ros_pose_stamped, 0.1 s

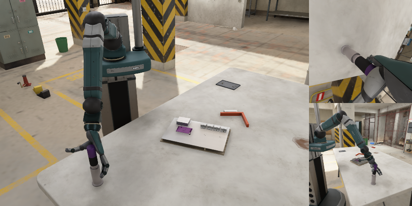R 691 -227 129, 40 -73 -54, 45 68 -58, 96, tips 17 -36 108, 21 130 107, 4 130 108. Base. Camera 1520 -132 815, -85 21 -48, 26 96 -4
pose: {position: {x: 0.6912, y: -0.2266, z: 0.1294}, orientation: {x: 0.134, y: 0.869, z: -0.378, w: 0.291}}
gripper: {position: 0.0960}
thumb: {thumb_x: 0.0168, thumb_y: -0.0359, thumb_z: 0.1082}
index: {index_x: 0.0211, index_y: 0.1299, index_z: 0.1071}
middle: {middle_x: 0.0044, middle_y: 0.1304, middle_z: 0.1084}
base: {forward: 0.0000, left: 0.0000, turn_left: 0.000}

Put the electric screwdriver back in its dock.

pose: {position: {x: 0.6900, y: -0.2247, z: 0.1313}, orientation: {x: 0.134, y: 0.869, z: -0.378, w: 0.291}}
thumb: {thumb_x: 0.0172, thumb_y: -0.0371, thumb_z: 0.1049}
index: {index_x: 0.0210, index_y: 0.1302, index_z: 0.1069}
middle: {middle_x: 0.0043, middle_y: 0.1308, middle_z: 0.1082}
